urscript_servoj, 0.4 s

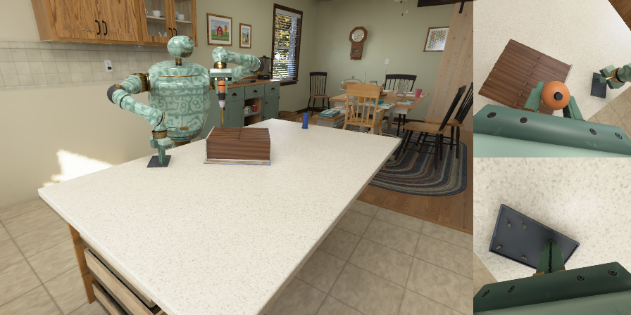R joints 99 27 -106 71 -112 85 -98, 609 -187 775, 0 0 -100, 89 45 0, 2. L joints 126 42 -88 113 116 -100 91, 548 140 1081, 51 -12 -85, -22 -97 0, 35. Torso joints 226. Base. Camera 1854 -268 1240, -88 33 -35, 35 94 0
servoj([1.7260, 0.4632, -1.8561, 1.2310, -1.9575, 1.4836, -1.7018]) # right
rq_move(250) # right
servoj([2.1951, 0.7255, -1.5292, 1.9694, 2.0266, -1.7479, 1.5846]) # left
rq_move(174) # left
set_torso([0.226])
set_base([0.000, 0.000, 0.0000])

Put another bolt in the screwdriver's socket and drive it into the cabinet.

servoj([1.7251, 0.4659, -1.8567, 1.2352, -1.9583, 1.4821, -1.6991]) # right
rq_move(246) # right
servoj([2.1977, 0.7252, -1.5286, 1.9696, 2.0287, -1.7494, 1.5859]) # left
rq_move(255) # left
